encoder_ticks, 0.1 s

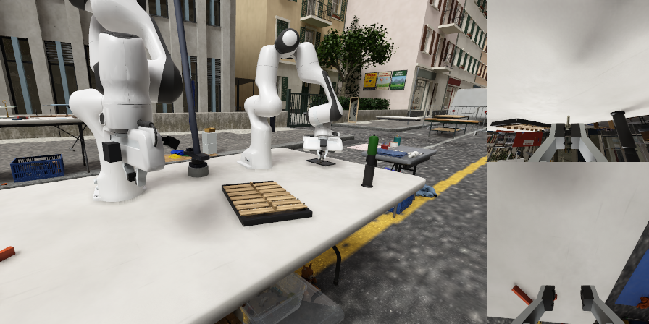R joints -37 -9 32 151 7 36 69, 482 -402 191, 0 0 -100, 99 17 0, 30. L joints -85 7 35 159 55 35 28, 313 572 75, 34 -42 -84, 78 63 0, 6. Camera 1008 -523 355, -76 61 -25, 62 78 2
1632,1950,2410,3766,2131,2463,2838,30,1083,2128,2449,3858,2669,2443,2370,6

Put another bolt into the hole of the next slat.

1633,1950,2410,3766,2132,2462,2838,30,1122,2141,2486,3854,2705,2494,2333,6
